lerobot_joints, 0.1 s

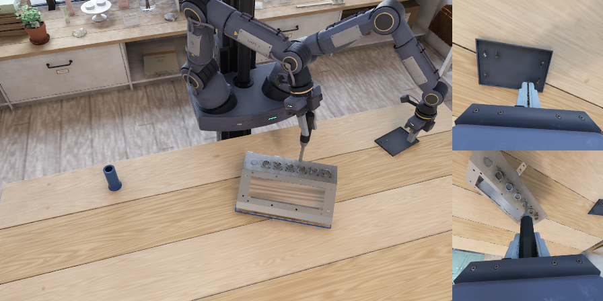R joints -38 29 -2 85 -21 57 15, 496 37 292, 33 18 -93, -48 88 1, 28. L joints 34 38 -13 80 -9 49 -18, 419 545 27, 0 0 -100, -33 94 0, 2. Torso joints 457. Base. Camera 1204 -411 1092, -64 17 -75, 27 96 -1
{"right_j1.pos": -38.0, "right_j2.pos": 29.2, "right_j3.pos": -1.6, "right_j4.pos": 84.6, "right_j5.pos": -21.1, "right_j6.pos": 57.1, "right_j7.pos": 15.0, "right_grip.pos": 25, "left_j1.pos": 33.7, "left_j2.pos": 38.1, "left_j3.pos": -12.6, "left_j4.pos": 80.5, "left_j5.pos": -8.9, "left_j6.pos": 48.8, "left_j7.pos": -18.2, "left_grip.pos": 1, "t1.pos": 456.7, "forward.pos": 0.0, "left.pos": 0.0, "turn_left.pos": 0.0}

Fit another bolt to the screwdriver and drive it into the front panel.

{"right_j1.pos": -38.8, "right_j2.pos": 28.6, "right_j3.pos": -1.3, "right_j4.pos": 82.9, "right_j5.pos": -20.9, "right_j6.pos": 59.4, "right_j7.pos": 15.1, "right_grip.pos": 0, "left_j1.pos": 33.3, "left_j2.pos": 37.0, "left_j3.pos": -12.7, "left_j4.pos": 80.4, "left_j5.pos": -9.0, "left_j6.pos": 50.0, "left_j7.pos": -18.2, "left_grip.pos": 0, "t1.pos": 456.8, "forward.pos": 0.0, "left.pos": 0.1, "turn_left.pos": 0.0}
